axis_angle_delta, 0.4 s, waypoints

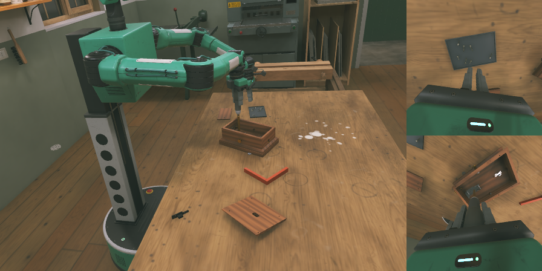R 555 69 217, 1 1 -100, 64 -76 0, 35. L 584 416 84, 9 -11 -99, -19 -98 9, 10. Base. Camera 738 -1306 801, -23 85 -48, 97 21 -10

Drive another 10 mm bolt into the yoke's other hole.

right position: 0.0 0.1 0.0; gripper: 0.0
left position: 1.2 3.9 -4.8; rotation: 0.48 0.47 0.74 11.8
base: 0.0 0.0 0.0
